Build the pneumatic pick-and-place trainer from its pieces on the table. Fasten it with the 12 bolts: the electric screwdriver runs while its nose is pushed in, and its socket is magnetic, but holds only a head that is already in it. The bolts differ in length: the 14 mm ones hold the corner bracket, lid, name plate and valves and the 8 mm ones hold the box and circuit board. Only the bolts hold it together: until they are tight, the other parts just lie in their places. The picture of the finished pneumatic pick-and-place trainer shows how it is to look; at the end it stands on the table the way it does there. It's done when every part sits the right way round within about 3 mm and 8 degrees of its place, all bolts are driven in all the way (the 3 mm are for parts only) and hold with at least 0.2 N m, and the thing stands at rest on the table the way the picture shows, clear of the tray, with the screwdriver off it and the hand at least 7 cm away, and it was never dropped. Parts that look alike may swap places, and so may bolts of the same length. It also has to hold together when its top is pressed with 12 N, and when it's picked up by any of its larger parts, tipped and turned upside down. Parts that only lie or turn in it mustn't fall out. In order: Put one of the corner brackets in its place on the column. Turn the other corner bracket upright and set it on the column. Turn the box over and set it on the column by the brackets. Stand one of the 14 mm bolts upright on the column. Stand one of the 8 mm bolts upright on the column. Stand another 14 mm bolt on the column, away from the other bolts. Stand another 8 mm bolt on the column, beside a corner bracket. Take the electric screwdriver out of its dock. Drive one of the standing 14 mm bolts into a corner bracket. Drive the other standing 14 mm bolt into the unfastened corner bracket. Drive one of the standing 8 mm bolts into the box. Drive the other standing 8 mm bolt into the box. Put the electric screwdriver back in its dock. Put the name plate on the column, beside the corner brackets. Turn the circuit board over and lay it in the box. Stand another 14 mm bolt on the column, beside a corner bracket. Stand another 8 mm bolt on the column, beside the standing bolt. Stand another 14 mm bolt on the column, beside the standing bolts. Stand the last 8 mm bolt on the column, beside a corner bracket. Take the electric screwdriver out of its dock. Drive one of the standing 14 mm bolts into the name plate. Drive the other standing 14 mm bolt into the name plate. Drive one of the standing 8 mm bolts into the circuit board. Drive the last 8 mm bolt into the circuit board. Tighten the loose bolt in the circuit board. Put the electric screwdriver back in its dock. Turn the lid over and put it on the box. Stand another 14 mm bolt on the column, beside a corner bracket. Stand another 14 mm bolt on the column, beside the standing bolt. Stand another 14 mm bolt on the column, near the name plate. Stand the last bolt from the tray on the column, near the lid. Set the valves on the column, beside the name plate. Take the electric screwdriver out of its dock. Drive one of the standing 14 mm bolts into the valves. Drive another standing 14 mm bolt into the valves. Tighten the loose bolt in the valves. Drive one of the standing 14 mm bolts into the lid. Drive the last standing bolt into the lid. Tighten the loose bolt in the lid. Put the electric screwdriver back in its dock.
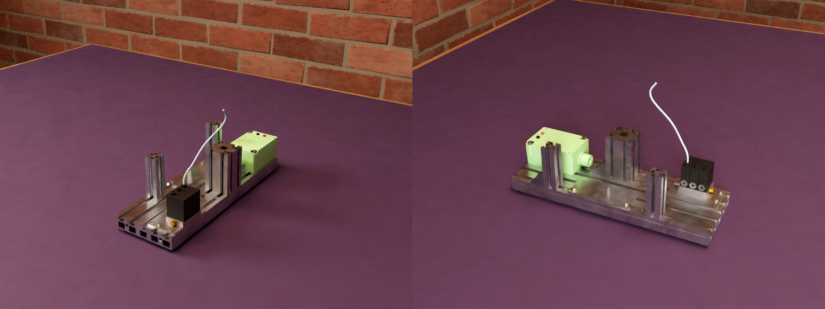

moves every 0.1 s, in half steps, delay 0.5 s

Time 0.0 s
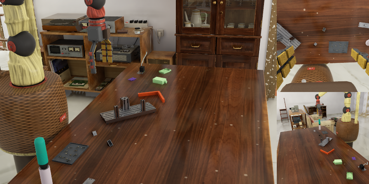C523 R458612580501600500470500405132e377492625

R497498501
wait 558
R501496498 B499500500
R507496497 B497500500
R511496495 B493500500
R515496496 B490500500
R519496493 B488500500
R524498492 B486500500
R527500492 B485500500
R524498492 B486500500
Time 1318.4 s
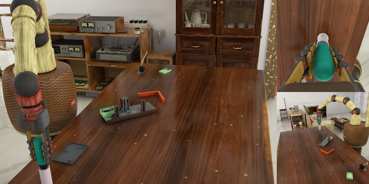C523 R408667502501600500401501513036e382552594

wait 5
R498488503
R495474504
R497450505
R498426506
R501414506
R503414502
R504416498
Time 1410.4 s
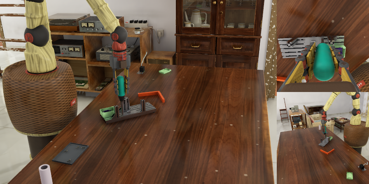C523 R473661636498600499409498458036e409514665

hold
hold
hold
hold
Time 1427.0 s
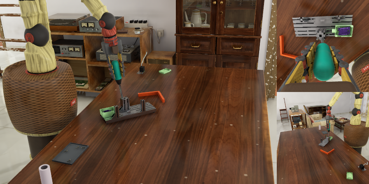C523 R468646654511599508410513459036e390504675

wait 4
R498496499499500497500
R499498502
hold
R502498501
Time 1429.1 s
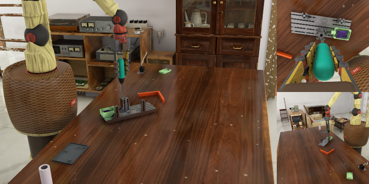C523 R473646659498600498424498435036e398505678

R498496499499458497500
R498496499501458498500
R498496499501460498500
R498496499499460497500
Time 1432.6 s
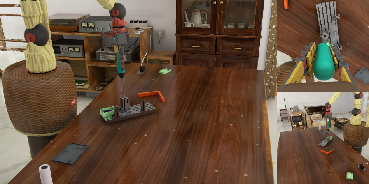C523 R473637659501600499524499403036e394502679

R525526476499572497500
R523528479498574499500
R518528481500574500500
R518532481500568500500
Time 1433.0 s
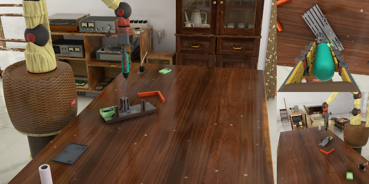C523 R480637653500600498476498403036e401505676

R517534482499560497500
R513534484498542499500
R508528488
R503522495
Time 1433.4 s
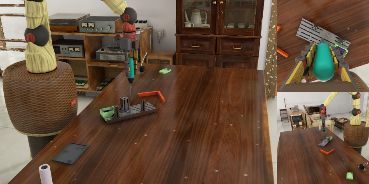C523 R487644648499600498430498428036e409510672

R498520499
R497512501
R496504499501500498500
R497496501
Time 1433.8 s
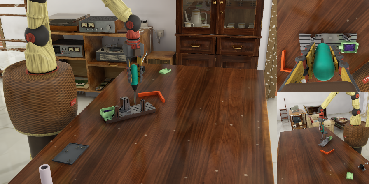C523 R490652644498600499409498459036e415514669

hold
hold
hold
hold
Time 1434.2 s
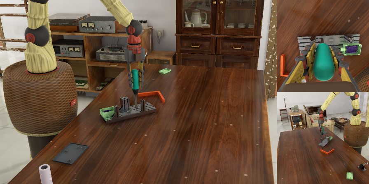C523 R491656644498600498409498458036e417516669

hold
hold
hold
hold
hold
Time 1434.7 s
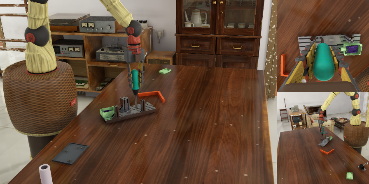C523 R491656644499600499409498459036e416516669

hold
hold
hold
hold
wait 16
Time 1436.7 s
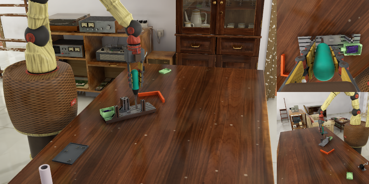C523 R491656644499600499409498459036e416516669

hold
hold
hold
hold
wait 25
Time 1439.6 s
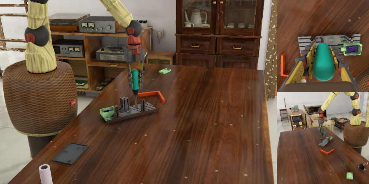C523 R491656644499600499409498459036e416516669

hold
hold
hold
hold
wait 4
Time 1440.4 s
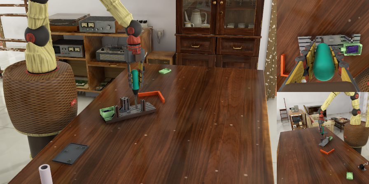C523 R491656644499600499409498459036e416516669

hold
hold
hold
hold
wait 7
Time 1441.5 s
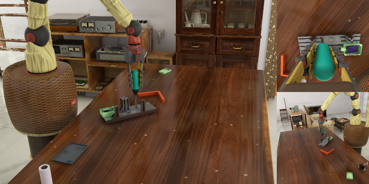C523 R491656644499600499409498459036e416516669

hold
hold
hold
hold
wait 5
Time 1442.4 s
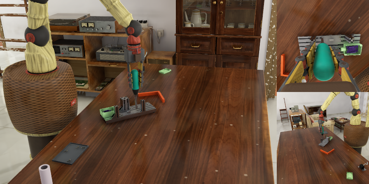C523 R491656644499600499409498459036e416516669

hold
hold
hold
hold
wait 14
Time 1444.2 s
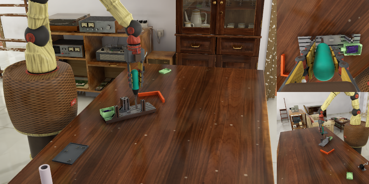C523 R491656644499600499409498459036e416516669

hold
hold
hold
hold
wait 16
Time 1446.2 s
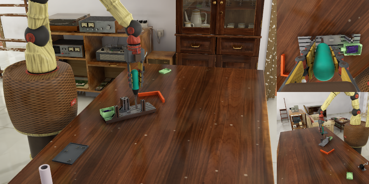C523 R491656644499600499409498459036e416516669

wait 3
R497496498
R495500497
R492502497
R494502498
R496500499
R496500499
R496500499
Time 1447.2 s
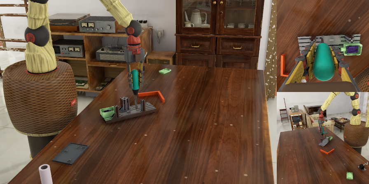C523 R490657644499600499409498459036e417516668

R497500498
R498500499
R498502499
hold
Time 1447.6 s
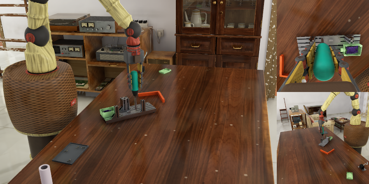C523 R490658644499600499409498459036e417516668

R496498499
R496498499
hold
R497498501
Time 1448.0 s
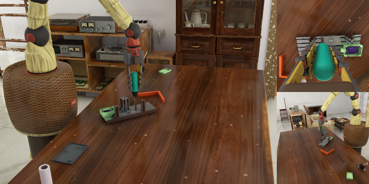C523 R490660644499600499409499459036e417517668

R497498501501500503500
R497500501
R497494498500500500500
hold
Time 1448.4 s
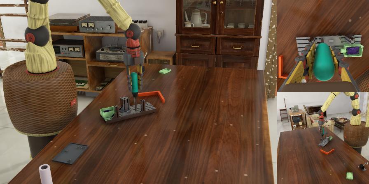C523 R490660644499600499409499459036e417517668

hold
hold
hold
hold
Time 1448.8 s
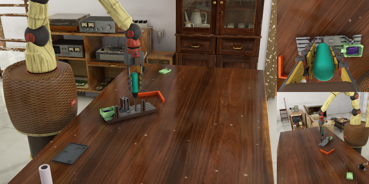C523 R490660644499600499409499459036e418517668

hold
hold
hold
hold
hold
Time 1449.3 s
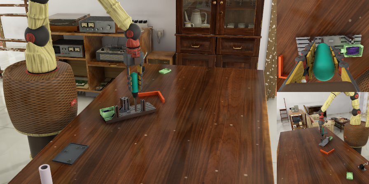C523 R490660644499600499409499459036e417517668

hold
hold
hold
hold
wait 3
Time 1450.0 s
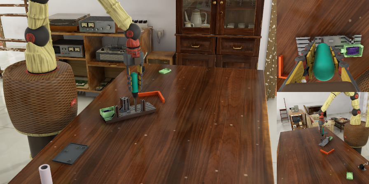C523 R490660644499600499409499459036e417517668

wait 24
R497496501
hold
hold
hold
hold
hold
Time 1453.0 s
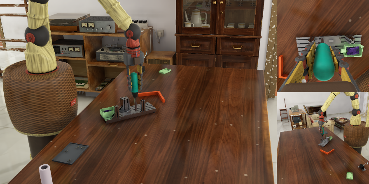C523 R490660644499600499409499459036e417517668

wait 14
R497494498501500503500
R498496499
hold
hold
R497496501
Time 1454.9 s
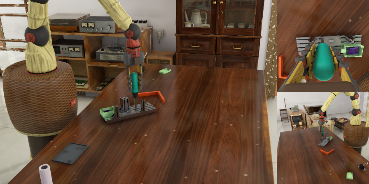C523 R490660644499600498409499459036e417517668

hold
R496496502
R496496499
R494496498
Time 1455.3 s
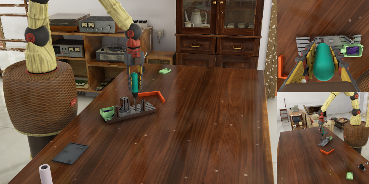C523 R490660644499600499409498459036e418518668

R495496497
hold
R497496498
R498496499
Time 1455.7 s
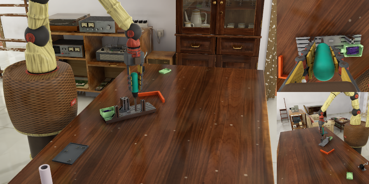C523 R490660644499600498409498459036e418517668

hold
hold
hold
hold
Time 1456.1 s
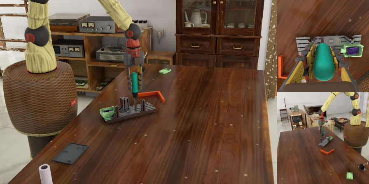C523 R490660644499600499409499459036e418517668

hold
hold
hold
hold
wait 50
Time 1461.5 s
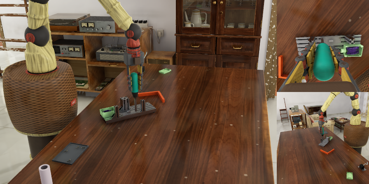C523 R490660644499600499409498459036e418518668

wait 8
R497494501
hold
R500494500
hold
R500496500
hold
R496496502
R494496501
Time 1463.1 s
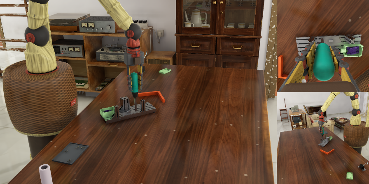C523 R490660644499600498409498459036e418517668

R493496500
hold
R495496497
hold
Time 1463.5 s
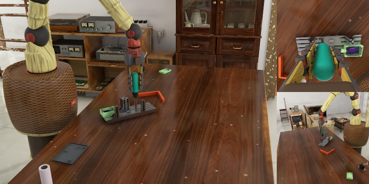C523 R490660644498600498409498459036e418518668

R498496496
R499496497
hold
R497496501
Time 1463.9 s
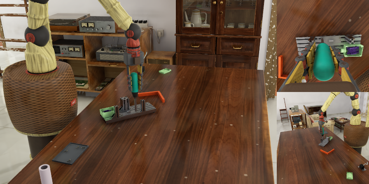C523 R490660644499600498409498459036e418517668

hold
hold
hold
hold
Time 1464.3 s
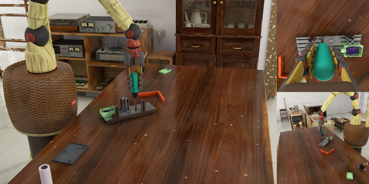C523 R490660644498600499409498459036e418518668

hold
hold
hold
hold
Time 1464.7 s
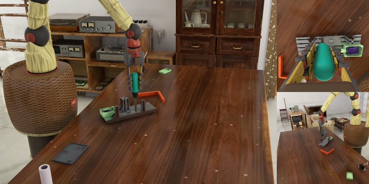C523 R490660644499600499409498459036e418518668

hold
hold
hold
hold
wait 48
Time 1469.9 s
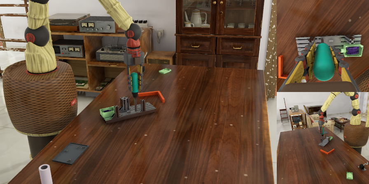C523 R490660644499600499409498459036e418518668

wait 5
R498494499
R500494500
hold
R500496500
R497496501
R496496502
R494496501
hold
R494498498
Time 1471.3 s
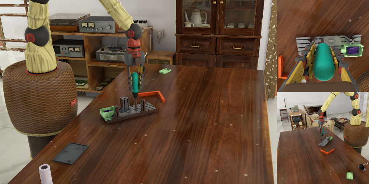C523 R490660644498600498409498459036e418518668

R495496497
hold
R499496497
hold
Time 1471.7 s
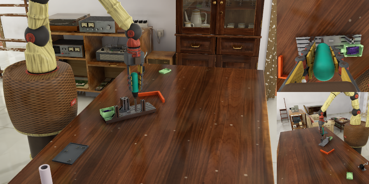C523 R490660644499600498409498459036e418517668

hold
R497496501
hold
hold
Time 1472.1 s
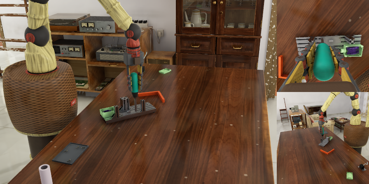C523 R490660644499600499409498459036e418518668

hold
hold
hold
hold
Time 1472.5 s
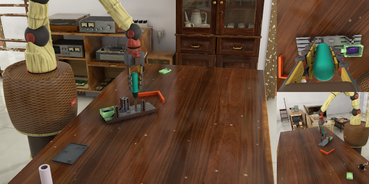C523 R490660644499600498409498459036e418518668

hold
hold
hold
hold
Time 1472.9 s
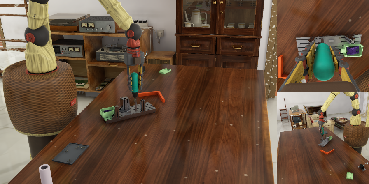C523 R490660644499600499409498459036e418518668

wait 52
R497502501
R497506501
R496508499
hold
R496506499
R496506499
R496508499
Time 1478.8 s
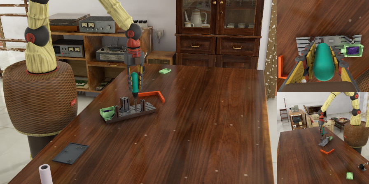C523 R490661644499600498409498459036e418518668

hold
R496508499
hold
hold
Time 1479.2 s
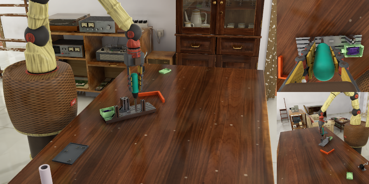C523 R490661644499600499409498459036e419518668

hold
hold
hold
hold
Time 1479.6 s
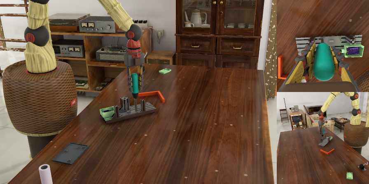C523 R490661644498600499409498459036e419519667

hold
hold
hold
hold
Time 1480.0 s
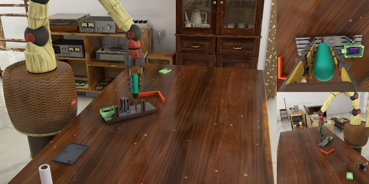C523 R490662644498600499409498459036e419519667

R496506499
hold
R496508499
hold
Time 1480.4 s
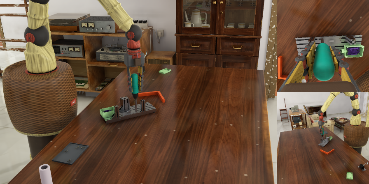C523 R490662644498600499409498459036e419519667

hold
hold
R496508499
hold
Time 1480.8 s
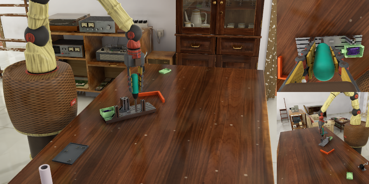C523 R490662644498600499409498459036e419519667

hold
hold
hold
hold
